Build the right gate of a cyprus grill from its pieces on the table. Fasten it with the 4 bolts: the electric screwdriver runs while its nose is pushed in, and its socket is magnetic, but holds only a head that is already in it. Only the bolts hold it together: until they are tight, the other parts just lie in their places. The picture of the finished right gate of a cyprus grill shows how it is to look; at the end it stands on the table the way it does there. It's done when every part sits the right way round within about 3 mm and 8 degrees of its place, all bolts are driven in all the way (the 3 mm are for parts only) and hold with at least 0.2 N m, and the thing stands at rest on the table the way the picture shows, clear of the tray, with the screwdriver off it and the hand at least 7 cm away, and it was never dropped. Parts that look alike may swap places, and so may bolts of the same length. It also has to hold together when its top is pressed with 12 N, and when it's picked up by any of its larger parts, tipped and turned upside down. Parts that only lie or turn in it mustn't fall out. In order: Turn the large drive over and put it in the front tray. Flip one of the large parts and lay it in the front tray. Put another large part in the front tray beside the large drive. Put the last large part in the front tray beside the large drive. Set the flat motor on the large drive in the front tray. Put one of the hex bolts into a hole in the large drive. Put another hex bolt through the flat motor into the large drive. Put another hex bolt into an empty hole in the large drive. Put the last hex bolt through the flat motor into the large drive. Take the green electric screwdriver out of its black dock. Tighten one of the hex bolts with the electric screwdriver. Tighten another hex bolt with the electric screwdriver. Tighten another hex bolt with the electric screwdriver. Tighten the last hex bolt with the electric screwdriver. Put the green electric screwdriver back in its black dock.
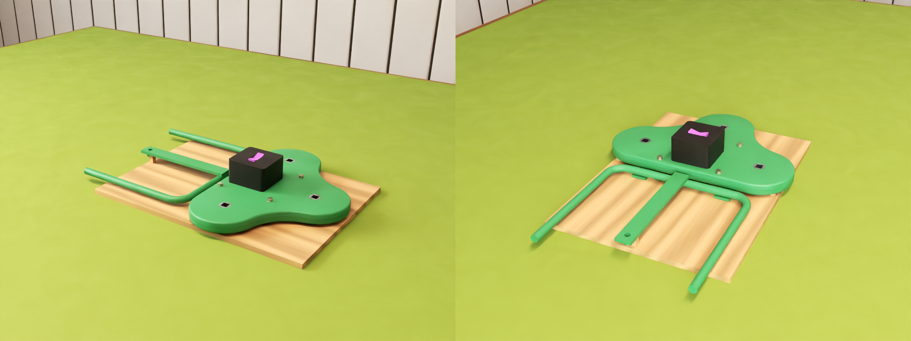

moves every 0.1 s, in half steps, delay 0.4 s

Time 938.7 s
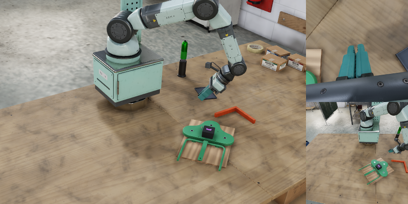C531 R563725641442581508512499599006e555610630

R484490410502478470500
R484488407503478472500
R485488409505478471500
R487490408505478471500
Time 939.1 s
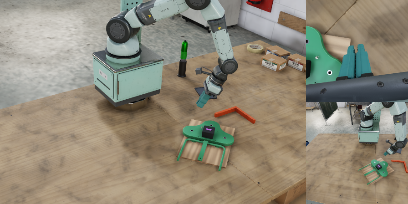C531 R560723621461592499496500600006e546598623

R487498411506478472500
R488514412507480471500
R490530420508480473500
R494538437506484480500
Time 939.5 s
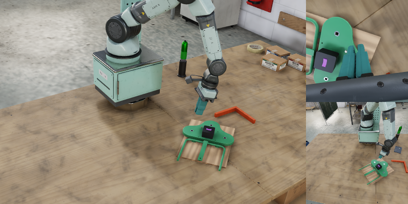C531 R556721602482598497479500598006e534590612

R497538456506490487500
R500534478503496493500
R500528493
R500516500
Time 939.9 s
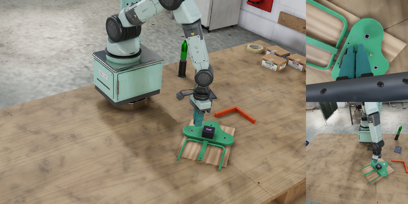C531 R554725584502600501465500594006e521591595

hold
hold
R500500500
hold
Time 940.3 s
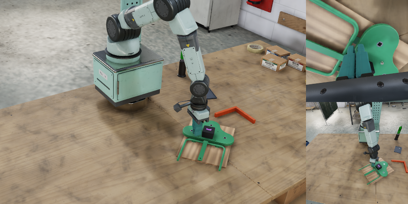C531 R554731580506600503462500592006e518598587

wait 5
R500502500
R500504500
R501506497
R501506497
R500506500
R500506500
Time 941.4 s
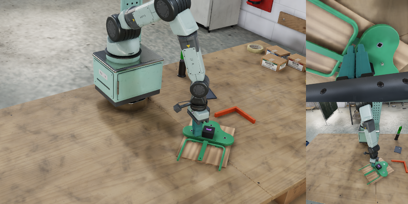C531 R554732580506600503462500592006e519598587

R500504500
hold
R501502502
R501504502
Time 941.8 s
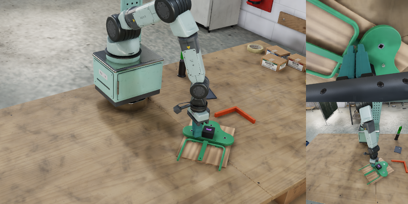C531 R554733580506600503462500592006e519599587

hold
hold
hold
hold
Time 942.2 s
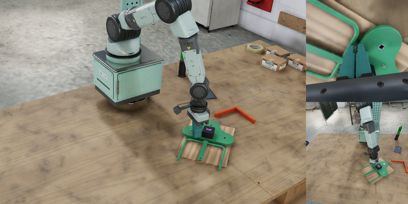C531 R554734580506600503462500592006e520600586

hold
hold
hold
hold
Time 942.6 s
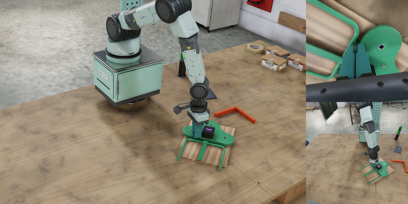C531 R554734580506600503462500592006e520600587

hold
hold
hold
R501500502
R499496503
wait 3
R502502499
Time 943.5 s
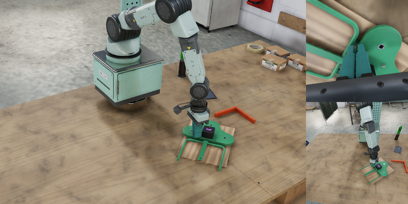C531 R554733580506600503462500592006e520600587

R502504499
R500504500
hold
R498504501
hold
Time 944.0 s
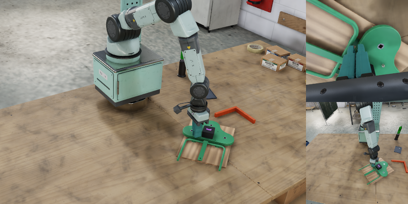C531 R554733580506600503462500592006e520599587

hold
hold
hold
hold
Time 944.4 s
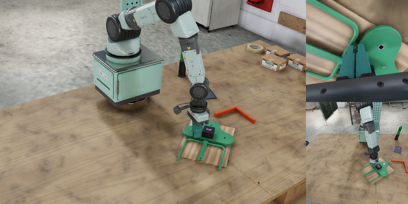C531 R554734580506600503462500592006e520600587

hold
hold
hold
hold
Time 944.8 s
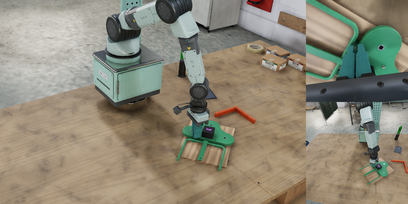C531 R554734580506600503462500592006e520600587

hold
hold
hold
hold
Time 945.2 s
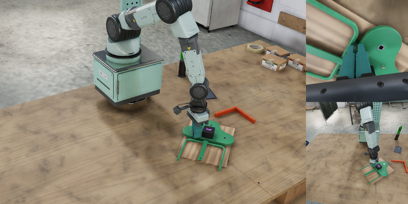C531 R554734580506600503462500592006e520600587

hold
hold
hold
hold
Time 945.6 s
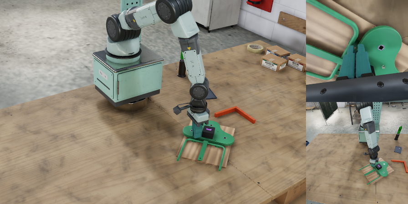C531 R554734580506600503462500592006e520600587

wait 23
R500502500
R500504500500500500509
hold
R502502499500500500514
R500500500500500500503
R500500500
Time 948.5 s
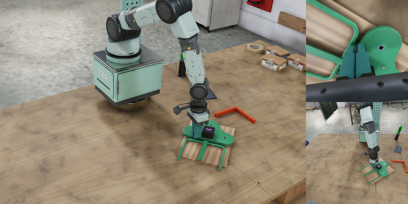C531 R554734580506600503462500592006e520600587

hold
R500500500500500500503
hold
R500498500
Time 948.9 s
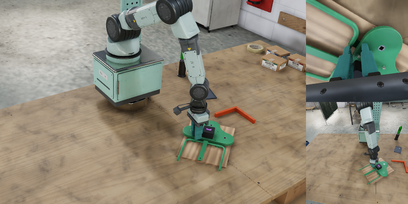C531 R554735580506600503462500592015e520601587

R500482500
R499464503
R500452512500496500500
R503450522498492501500
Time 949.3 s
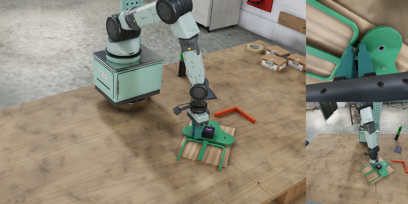C531 R554735580506600503462500592012e520601587

R509452542498482504500
R513460563496472508514
R516474583495464511500
R516490590495462511500
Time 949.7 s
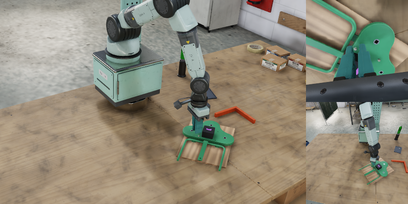C531 R554727582506600503460500592012e518596588

R517502592494464509500
R520506595493462507500
R521508597493462507500
R518510593491464508500
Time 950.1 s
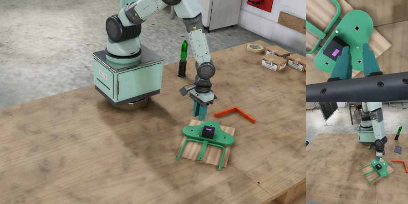C531 R557720596500600500442500581026e521587599

R519510598491464508500
R518508596492464506500
R518506596492464506500
R518506593491464504500
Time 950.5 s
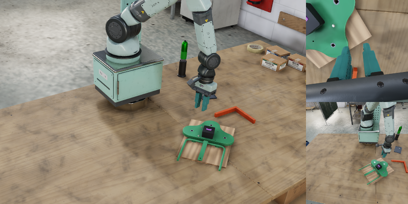C531 R561721616496600494422500562026e533586615

R520508595491462504500
R520510595489462502500e523518578
R520510595489464502500
R518508593489464502500
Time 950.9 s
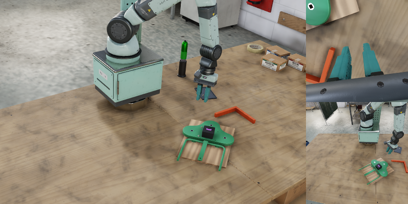C531 R565723636494599486408500540026e542588634

R517510599489462502500
R519510598488464500500
R518512600489464498500
R519512598489464498500
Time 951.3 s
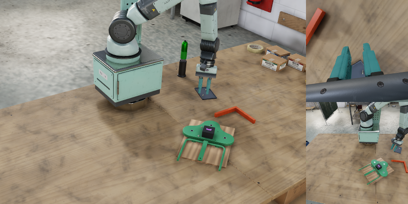C531 R569725656497597477401500513026e546591650

R518520589490464499500
R520530581492466498500
R515534555495476496500
R508530531496486498500
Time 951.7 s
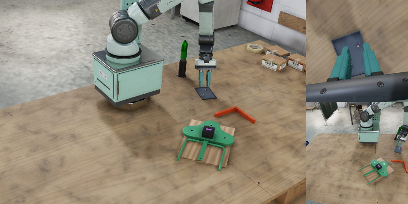C531 R573727677504595469401500486026e548596667

R503518512
R501508504
hold
hold
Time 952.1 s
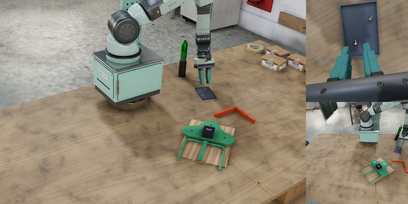C531 R576733691512593465406500466026e549604681

hold
hold
hold
hold
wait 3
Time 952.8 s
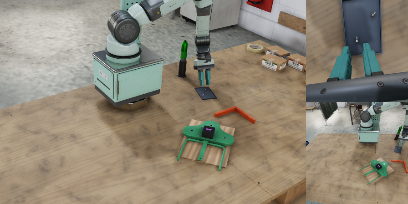C531 R576735693513593465406500465026e550607683

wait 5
R501500497500500500497
R503502486
R506506477500502500500
R508508473500504500497
R508508473
R505506478500502500497
R502508484
R502510492500500500497
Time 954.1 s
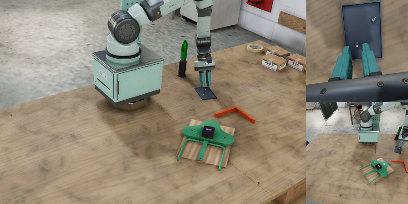C531 R577735689513593465406500466020e550607681

R501510497
R500506500
R500504500
hold
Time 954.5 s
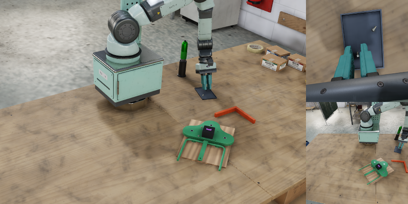C531 R578737685512593464406500467014e551608679

hold
R500500500500500500497
hold
R500500500500500500497
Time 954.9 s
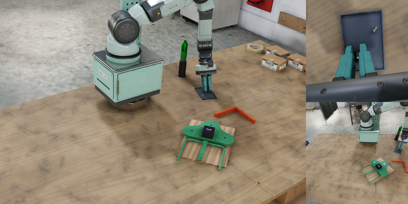C531 R578738685512593464406500467014e552609680

hold
hold
hold
hold
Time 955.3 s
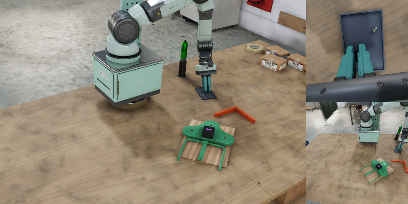C531 R578738685512593464406500467007e552609680

hold
hold
R500500500500500500497
hold
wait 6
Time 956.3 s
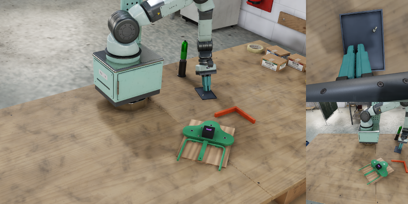C531 R578738685512593464406500467006e552609680

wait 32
R500492500500502500500
R497484499500506500500
R494484499500518500500
R494492499500530500500
R494498499500536500500
R494500499500538500500
R494500499500538500500
R494498499500538500500
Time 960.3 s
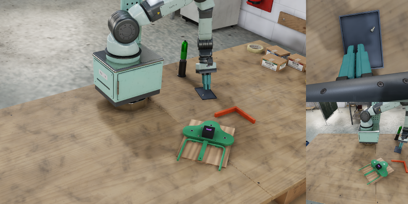C531 R578736685510593464404500472006e551607679

R493498497500538500500
R494498499500538500500
R493500500500538500500
R494500502500538500500
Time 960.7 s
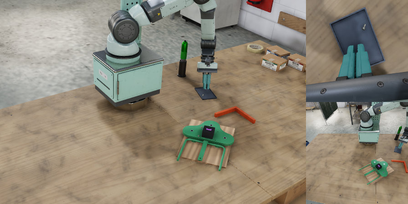C531 R577736685500593462400500499006e553609677

R493500500500538500500
R494498499500538500500
R494500499500536500500
R494500502500536500500
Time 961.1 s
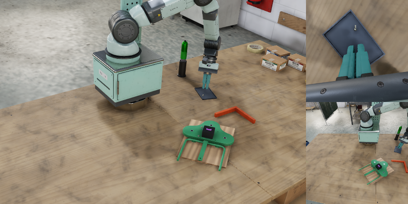C531 R575735684490593464404500527006e554610675

R494498502500538500500
R496498501501538502500
R494500499501538502500
R496500501500538500500
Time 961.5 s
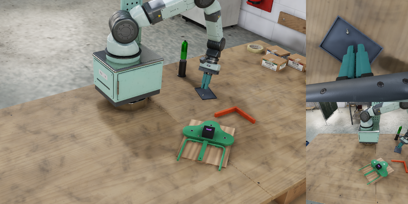C531 R574735684481593468415500553006e555611672

R496500501500538500500
R496500501500538500500
R497502499500538500500
R497502499500536500500
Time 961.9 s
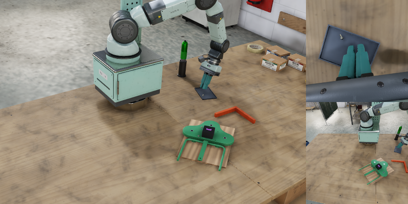C531 R573735684472593475433500574006e556612669

R496500498500538500500
R496500498500538500500
R499500498500538500500
R499502498500536500500
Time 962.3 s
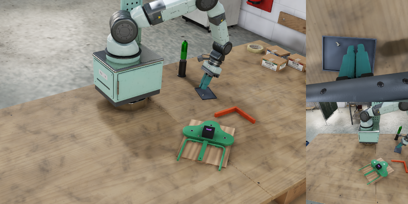C531 R572735685466593483456500590006e557612666

R499502498500538500500
R499502498500538500500
R498500501502538499500
R498500501500536500500
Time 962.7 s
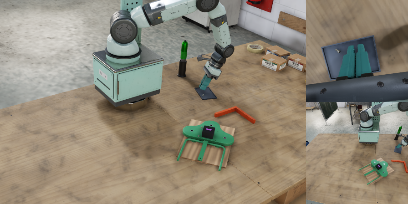C531 R571735684463593493483500598006e558612662

R500502500500538500500
R499502498500538500500
R499502498500534500500
R501504497500526500500
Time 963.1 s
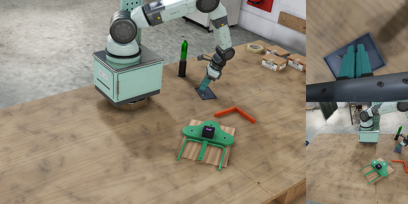C531 R571736684463593504510500599006e558611658

R499508498500516500500
R499510498
R500510500
R502506499500500500507
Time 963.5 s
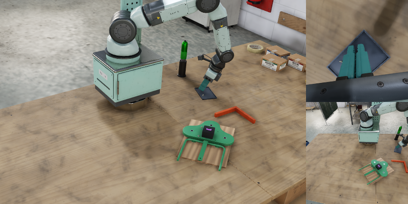C531 R571736684465593513536500593006e557610654

R500502500
hold
hold
hold
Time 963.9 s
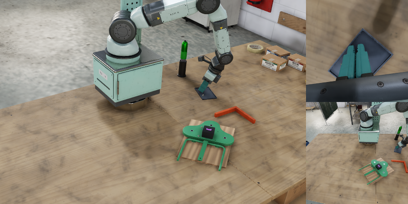C531 R571738684466593516543500590006e558611653

hold
hold
hold
hold
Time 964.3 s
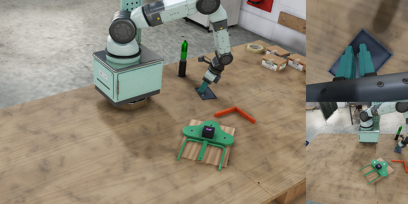C531 R571738684466593516543500590013e558612653

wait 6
R500498500501500502500
R502492499506500508500
R504486499509500518500
R506486498513500527500
R504488499515500531517
R503490498516500532500
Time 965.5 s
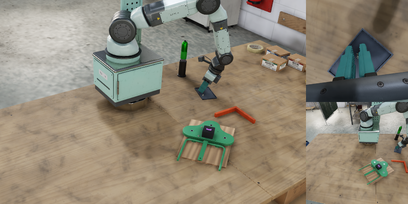C531 R571738684465592516543500590013e558612653

R503492498515500533500
R503492498515500533500
R503490501516500532500
R503490501516500532500
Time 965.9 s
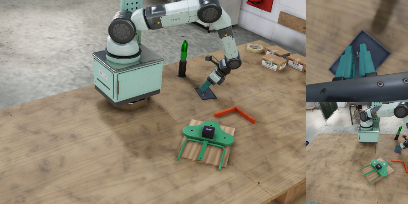C531 R572735683448582525543500590022e560618647

R503490498515500533500
R505492497515500533500
R505498497515500531500
R503508498514500524500
